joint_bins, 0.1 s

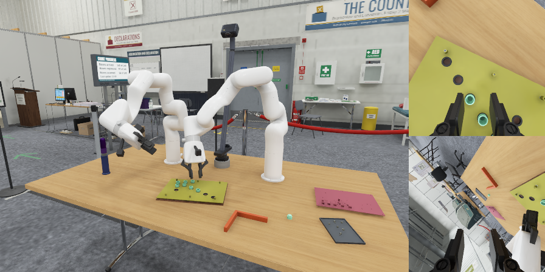R joints -1 15 5 111 71 72 7, 577 -96 264, 1 91 -40, -64 -30 -71, 34. L joints 93 12 -44 131 -30 43 114, 416 38 109, 37 29 -88, 67 -74 4, 34. Camera 1371 569 547, -87 -44 -23, -45 89 -1

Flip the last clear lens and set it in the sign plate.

131 131 131 128 131 122 127 97 124 120 124 133 128 133 133 97
